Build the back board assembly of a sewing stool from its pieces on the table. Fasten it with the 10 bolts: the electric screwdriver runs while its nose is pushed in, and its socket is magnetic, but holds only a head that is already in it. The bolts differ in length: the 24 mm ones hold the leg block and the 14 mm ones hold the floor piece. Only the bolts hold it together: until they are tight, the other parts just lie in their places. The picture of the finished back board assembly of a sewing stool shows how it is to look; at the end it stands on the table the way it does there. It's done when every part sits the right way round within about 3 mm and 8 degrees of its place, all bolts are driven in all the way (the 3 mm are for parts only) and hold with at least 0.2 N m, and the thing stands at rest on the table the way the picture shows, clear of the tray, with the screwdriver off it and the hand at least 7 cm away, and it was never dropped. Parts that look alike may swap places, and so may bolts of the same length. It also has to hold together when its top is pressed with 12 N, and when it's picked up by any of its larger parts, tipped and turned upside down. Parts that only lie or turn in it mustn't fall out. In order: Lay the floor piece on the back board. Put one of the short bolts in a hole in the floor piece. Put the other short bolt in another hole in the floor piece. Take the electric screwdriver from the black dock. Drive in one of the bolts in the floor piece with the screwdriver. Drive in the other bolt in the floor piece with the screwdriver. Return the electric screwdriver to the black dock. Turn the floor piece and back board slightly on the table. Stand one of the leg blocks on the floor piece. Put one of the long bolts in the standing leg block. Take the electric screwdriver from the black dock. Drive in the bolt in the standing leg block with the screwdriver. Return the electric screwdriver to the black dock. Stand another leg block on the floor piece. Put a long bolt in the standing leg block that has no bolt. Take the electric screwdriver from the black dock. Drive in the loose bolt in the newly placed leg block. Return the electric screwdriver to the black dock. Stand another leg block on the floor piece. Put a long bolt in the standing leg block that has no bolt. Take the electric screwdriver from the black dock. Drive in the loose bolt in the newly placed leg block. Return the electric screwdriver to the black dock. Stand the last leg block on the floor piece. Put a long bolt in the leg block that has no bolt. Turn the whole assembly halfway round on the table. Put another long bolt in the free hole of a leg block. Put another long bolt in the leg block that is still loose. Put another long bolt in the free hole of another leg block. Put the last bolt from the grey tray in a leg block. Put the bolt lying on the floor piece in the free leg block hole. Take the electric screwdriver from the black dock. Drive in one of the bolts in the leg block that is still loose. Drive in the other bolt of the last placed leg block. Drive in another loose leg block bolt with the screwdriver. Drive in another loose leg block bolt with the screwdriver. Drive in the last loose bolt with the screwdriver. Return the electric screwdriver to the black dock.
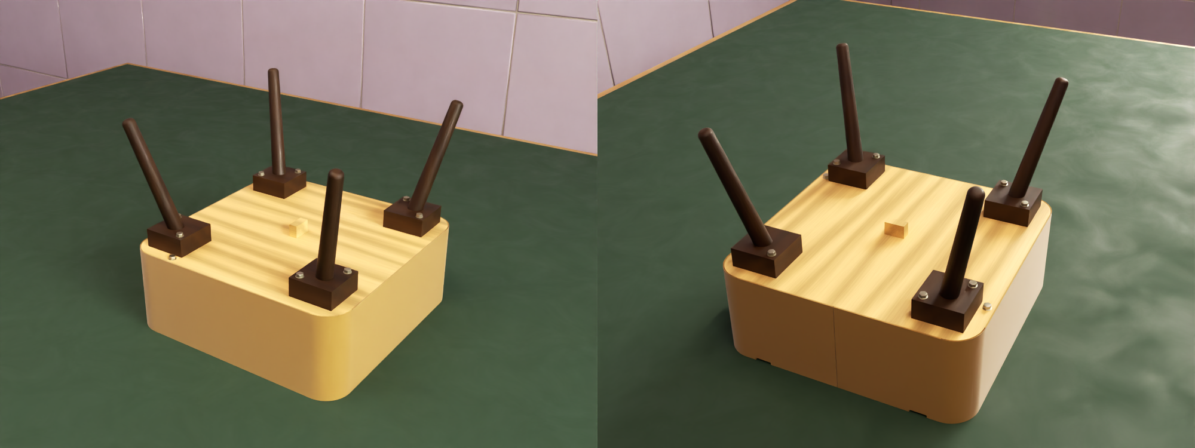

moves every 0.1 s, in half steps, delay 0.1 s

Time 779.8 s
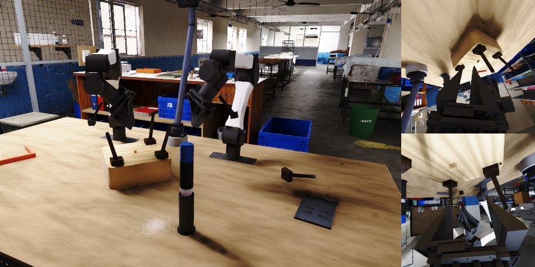C517 R440569497579561501490511599074 L497566486441581500444459427021

L560510407488474477500
L559518398491476475500
L563522397491478475500
L567524402493478475500
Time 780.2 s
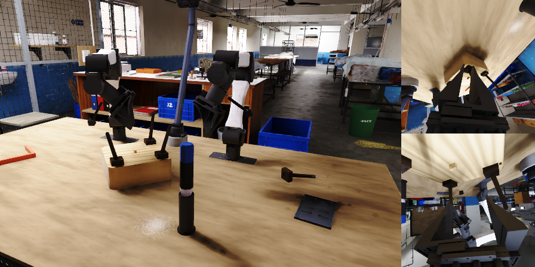C517 R440569497579561501490511599074 L508569471455588486451462421017

L573526406496478476500
L575530412496480476500
L578532420498482477500
L582534426500482477500
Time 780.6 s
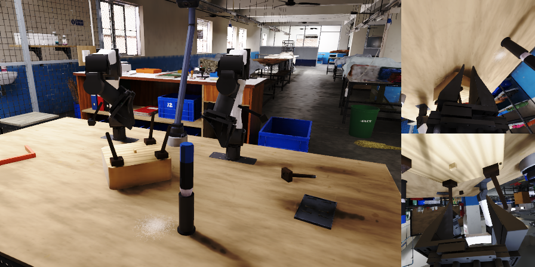C517 R440569497579561501490511599074 L521575455472594479458468415017

L589536428500482477500
L596540434502482476500
L599542444502482476500
L601542449505482477500
